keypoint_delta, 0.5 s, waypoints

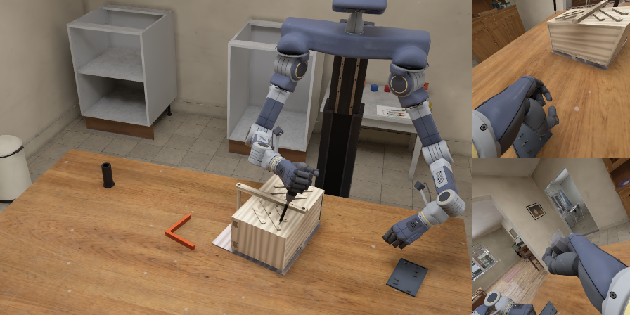R 271 874 1261, 95 17 -26, -21 -26 -94, 0, tips 35 64 103, 20 38 68, 5 36 68, -10 33 63, -22 31 61. L 548 1143 1303, -21 91 37, 87 0 49, 4, tips 18 -33 106, 18 -61 108, 7 -44 74, -10 -41 66, -22 -39 59. Base. Camera 1230, 1 53 85, 100 -2 0

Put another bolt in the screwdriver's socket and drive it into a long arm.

R500505500500502500500502500t499500500i501507492m500508492r499510489l500511485 L500500500505500502497500498t500501501i500500500m500500500r500501500l500500499 B500500500
